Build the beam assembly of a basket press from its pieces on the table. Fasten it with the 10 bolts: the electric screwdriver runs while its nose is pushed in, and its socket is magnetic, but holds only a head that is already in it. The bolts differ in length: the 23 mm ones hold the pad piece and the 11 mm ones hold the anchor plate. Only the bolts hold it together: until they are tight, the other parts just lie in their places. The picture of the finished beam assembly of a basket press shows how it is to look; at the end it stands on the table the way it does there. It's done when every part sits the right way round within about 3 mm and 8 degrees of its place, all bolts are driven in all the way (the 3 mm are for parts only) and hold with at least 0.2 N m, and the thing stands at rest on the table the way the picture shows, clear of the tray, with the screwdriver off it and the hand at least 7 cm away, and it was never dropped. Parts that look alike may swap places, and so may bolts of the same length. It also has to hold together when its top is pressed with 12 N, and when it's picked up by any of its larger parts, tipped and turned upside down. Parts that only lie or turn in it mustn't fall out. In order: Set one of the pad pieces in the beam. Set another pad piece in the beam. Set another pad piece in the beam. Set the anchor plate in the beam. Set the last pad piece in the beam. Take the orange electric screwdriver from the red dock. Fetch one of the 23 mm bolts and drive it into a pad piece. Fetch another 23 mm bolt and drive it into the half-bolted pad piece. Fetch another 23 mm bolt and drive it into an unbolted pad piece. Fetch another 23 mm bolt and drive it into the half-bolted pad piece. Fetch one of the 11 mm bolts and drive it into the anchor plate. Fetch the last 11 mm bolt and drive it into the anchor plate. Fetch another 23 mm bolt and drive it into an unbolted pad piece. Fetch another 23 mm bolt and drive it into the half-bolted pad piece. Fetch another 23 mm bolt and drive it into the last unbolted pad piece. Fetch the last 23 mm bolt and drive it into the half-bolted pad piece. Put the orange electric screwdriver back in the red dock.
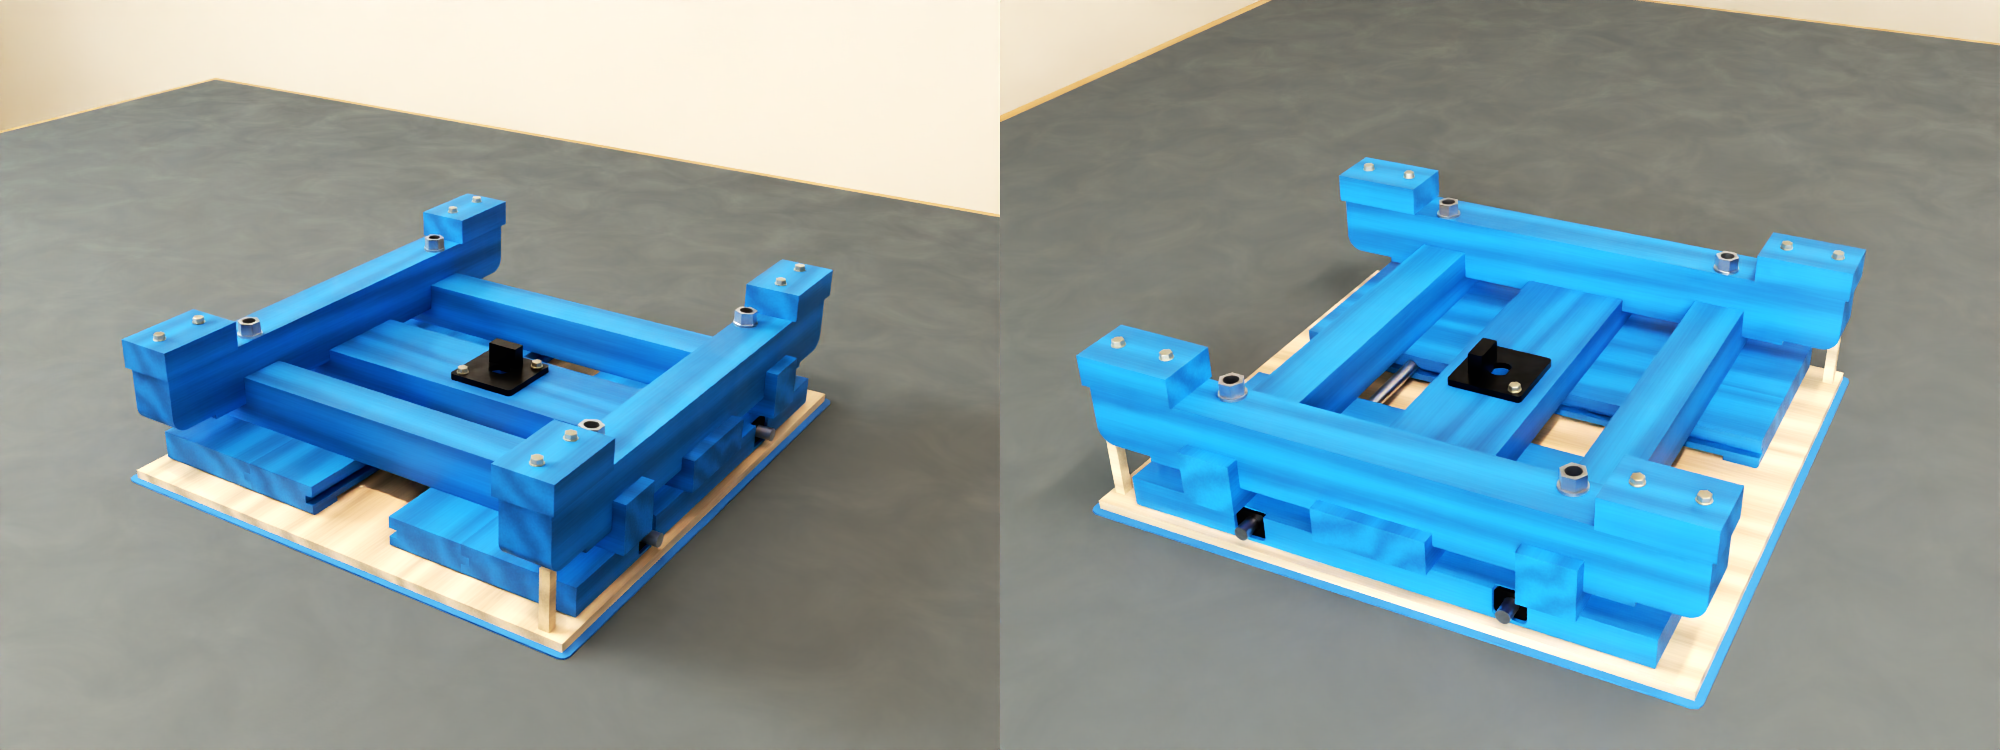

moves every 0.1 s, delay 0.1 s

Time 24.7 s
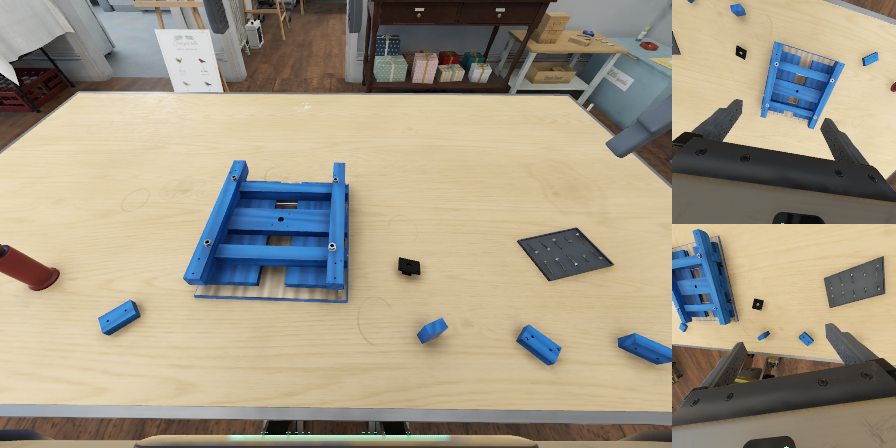C552 R585545308472596508596528510110e630524246 L489519322500600500400500499110e428495299 E500552

R504505496493518493500e498487500
R505505495493516493500 Le501503499
R505501497495515493500e498489500
R506503497496514493500
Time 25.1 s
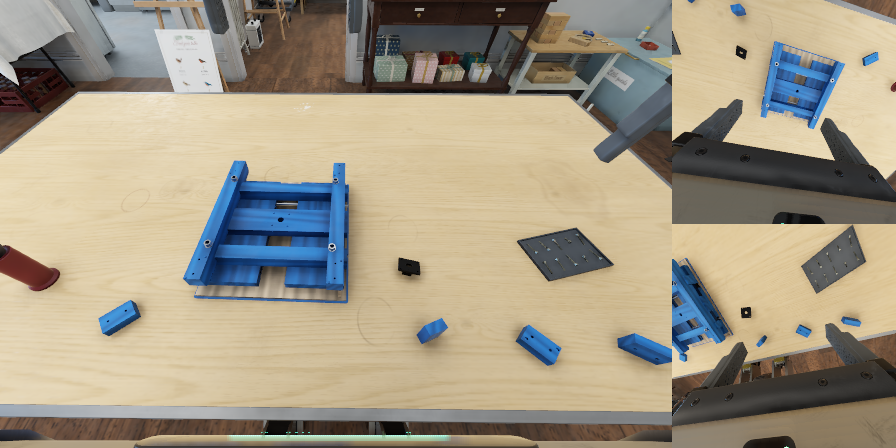C552 R587547307484599504597517483110e630521247 L489520322500600500400500499110e428495298 E500552

R506500497497514493500e499488498
R505502496497512495500
R505501497498510496500e499494499
R505501497498509496500
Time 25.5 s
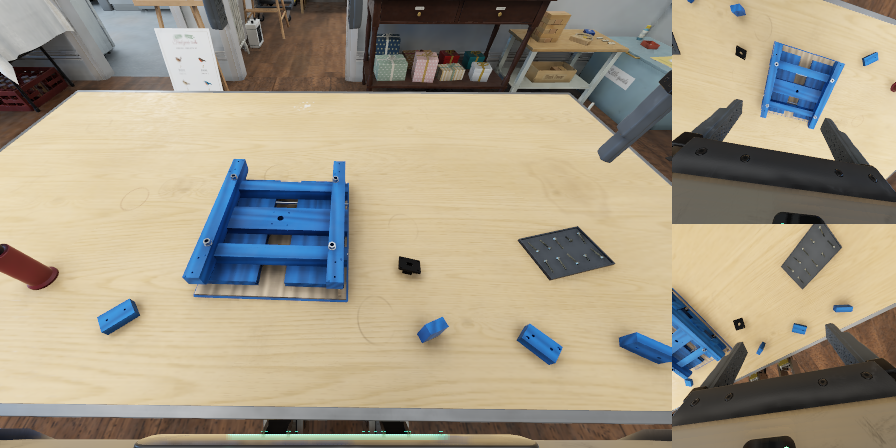C552 R590547305493600501593507463110e629516247 L489518322500600500400500499110e428495298 E500552

R504500497499508496500
R503500498499507497500
R503500499499505498500e499495499
R502500499500503498500
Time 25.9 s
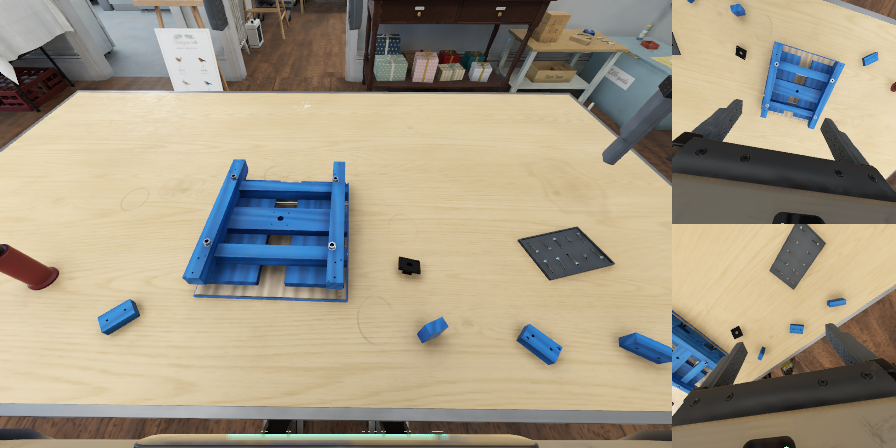C552 R591547304499600500588501452110e629515247 L489519322500600500400500499110e428495298 E500552

R501499499500502499500
hold
hold
hold
hold
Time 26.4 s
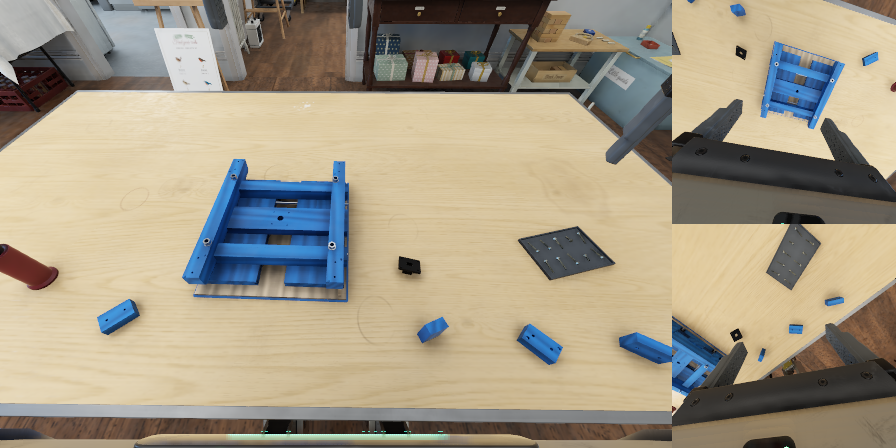C552 R592547304500600500587500450110e629514246 L489518322500600500400500499110e428495298 E500552

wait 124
R501501500 L501501500
R504503500 L503503500500499499500
R509506499500500500495 L507507500501498497488e498499498
R515511498 L513513500501497495500e497497497
R519515497500500500494 L518518500501495494485e498499499
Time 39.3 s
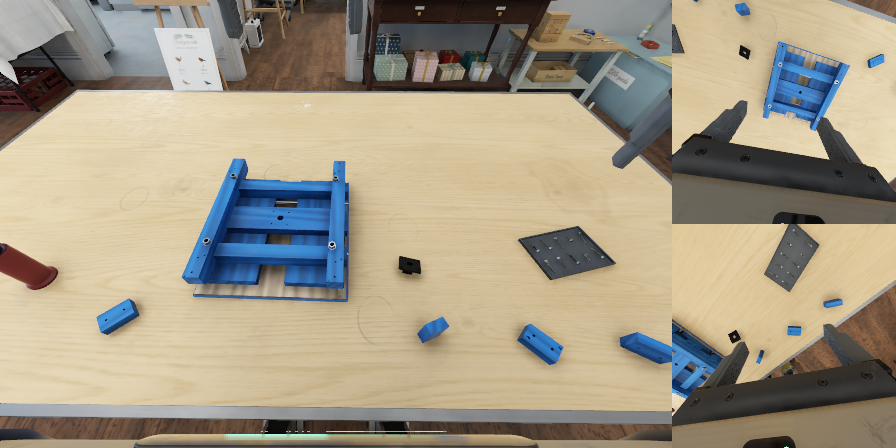C552 R595548304500600500587500450105e629515245 L492520322503600501400503497098e428495298 E500552

R524519497 L524524499502494492500
R527523495500500499493 L528530499502493490485
R527527492 L530534499501493489500
R526529488500500500494e500526478 L529537499501493489485
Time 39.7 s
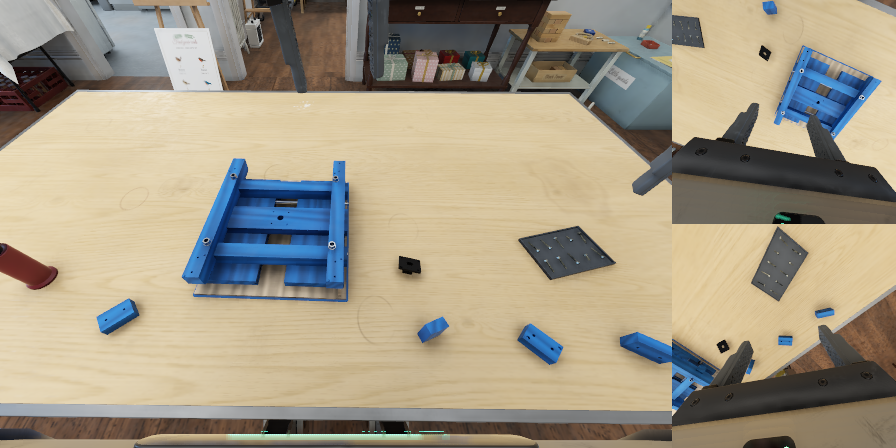C552 R605558302500600500587500450092e631525240 L503532321516599504402516487068e427497299 E500552

R524531485e499521474 L528538499501493490500
R522532483500500499494 L525536499501494491496
R519533480e495518469 L520531499501495493500
R516534477501500500493 L514524500501496495500
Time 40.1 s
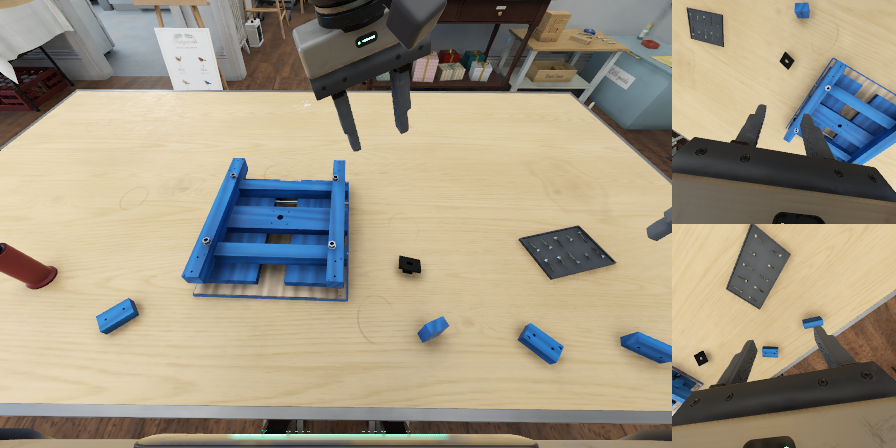C552 R616571295500600500587500450080e630536229 L515548321529595508407530478049e428506303 E500552

R513537473e491510463 L509517500500498497500
R511539472500500500494 L506511500
R508537475 L503505500500500499500
R506534479
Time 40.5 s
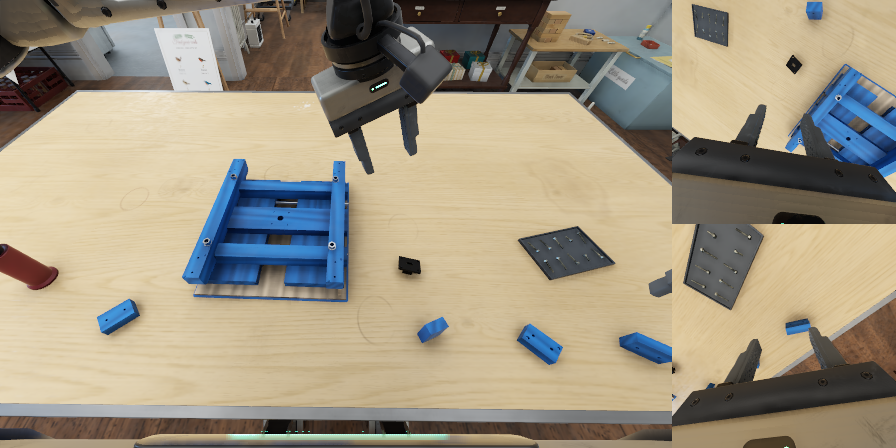C552 R622589283500600500587500450067e627542213 L519555321532594509409533475049e429511305 E500552

R504528484e492507483
R502521488 Le499497499
R501514493
R500509497
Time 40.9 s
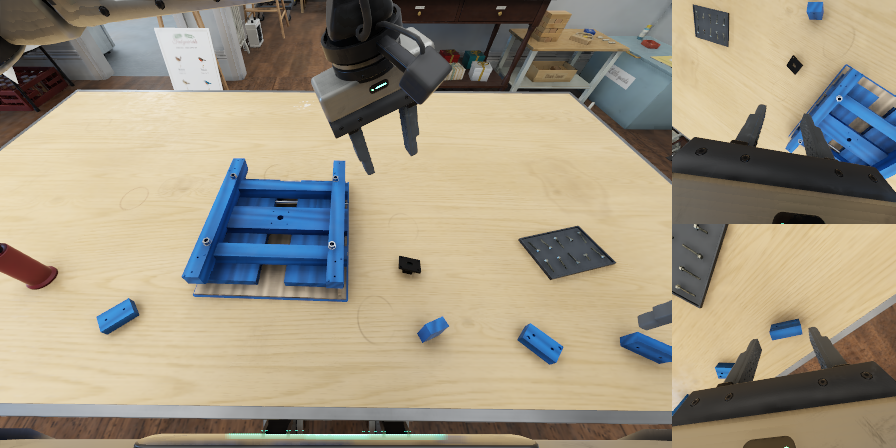C552 R623600277500600500587500450067e623544205 L519555321533594509409534475049e429511304 E500552

hold
R500501500
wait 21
R500502500
R500506499e499503500
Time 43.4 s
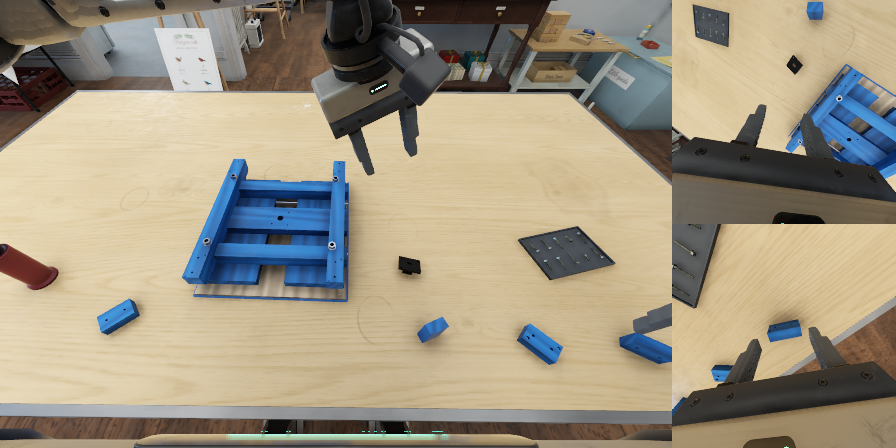C552 R623602276500600500587500450067e623544204 L519555321533594509409534475049e429511304 E500552

R500512499
R500517499
R500518499
R500516499
